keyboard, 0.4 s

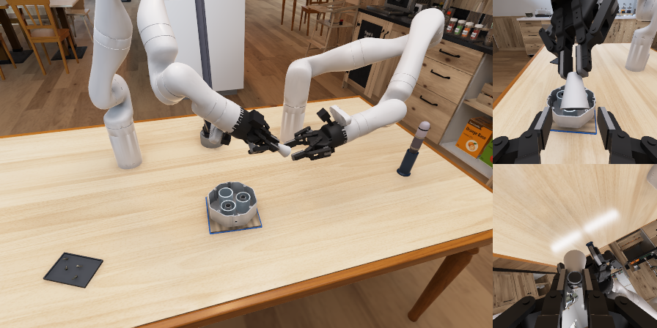R 80 445 681, 75 62 22, 5 -39 92, 17. L 153 482 703, -93 26 -27, -28 1 96, 52. Camera 1438, 1 61 79, 100 -2 0

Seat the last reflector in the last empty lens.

R> a42 f13 s8 k7 q4 j11 x5 L> d33 r8 w9
